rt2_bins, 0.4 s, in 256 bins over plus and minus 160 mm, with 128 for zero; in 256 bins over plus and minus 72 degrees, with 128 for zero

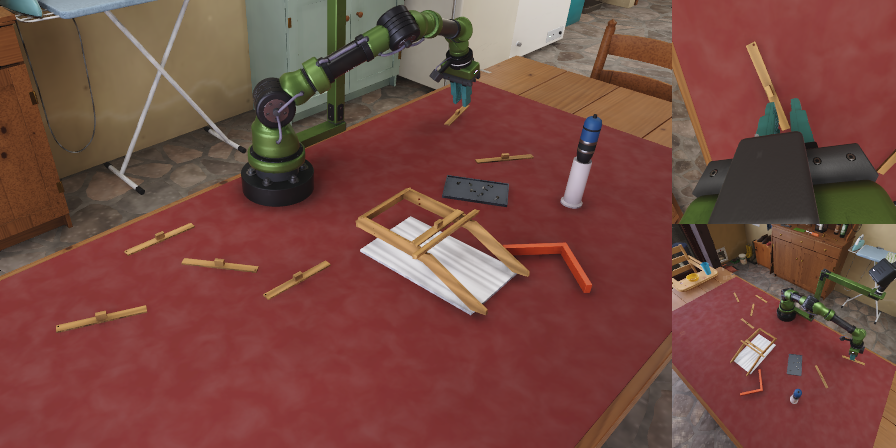R 71 608 65, -2 30 -95, 100 8 0, 20. Camera 985 -755 771, -59 56 -58, 69 73 1

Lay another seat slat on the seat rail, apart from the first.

0 115 150 127 132 128 143 201
